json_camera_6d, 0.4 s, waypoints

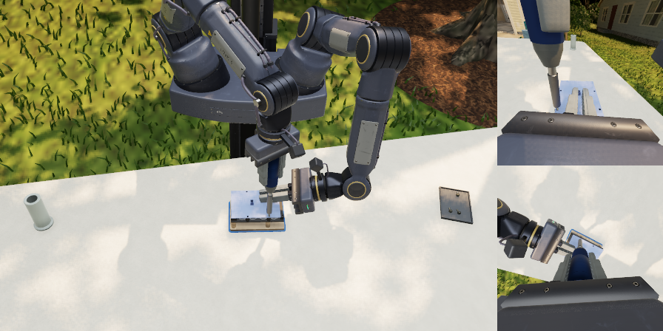R 50 23 1029, 0 72 70, -83 39 -40, 33. L 39 75 1136, -96 15 23, 6 -69 72, 7. Base. Camera 920, 0 -72 -69
{"right": {"position": [0.050, 0.023, 1.029], "rotation": [0.561, 0.579, -0.591, -0.828, 0.391, -0.403], "gripper": 0.033}, "left": {"position": [0.039, 0.075, 1.136], "rotation": [-0.268, -0.703, -0.658, 0.060, -0.694, 0.717], "gripper": 0.007}, "base": [0.000, 0.000, 0.000]}

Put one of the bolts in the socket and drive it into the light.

{"right": {"position": [0.054, 0.025, 1.028], "rotation": [0.562, 0.582, -0.588, -0.827, 0.390, -0.404], "gripper": 0.000}, "left": {"position": [0.039, 0.075, 1.136], "rotation": [-0.268, -0.703, -0.658, 0.060, -0.694, 0.717], "gripper": 0.009}, "base": [0.000, 0.000, 0.000]}
